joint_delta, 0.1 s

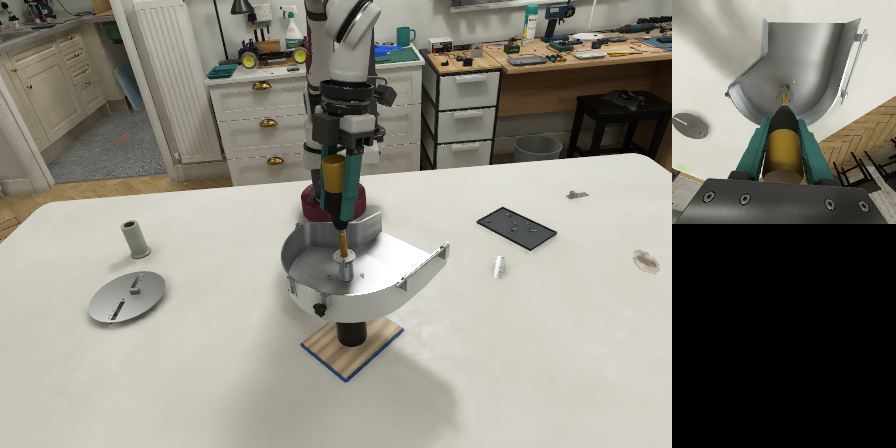R joints -9 23 80 -35 84 39, 453 26 282, 14 -16 -98, 78 63 0, 36. Camera 993 50 613, -83 -4 -56, 1 100 -9

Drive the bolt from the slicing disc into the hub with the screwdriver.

R500501504501494504490
